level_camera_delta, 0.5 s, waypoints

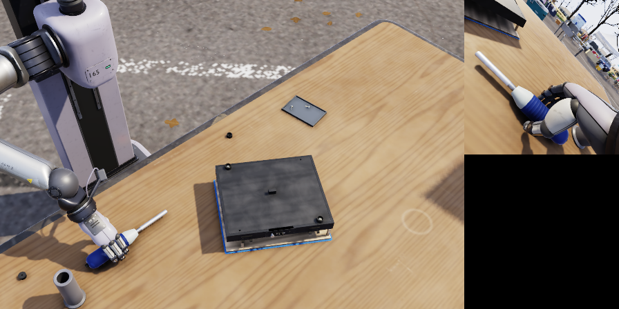R -262 1005 566, 10 99 9, 68 0 -73, 47, tips 13 10 104, 18 69 105, 3 70 106, -10 70 102. Base. Camera 1788, 1 77 64, 100 -1 0

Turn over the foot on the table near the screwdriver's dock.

R500486501500500500501t500499500i500500500m500500500 B500500500
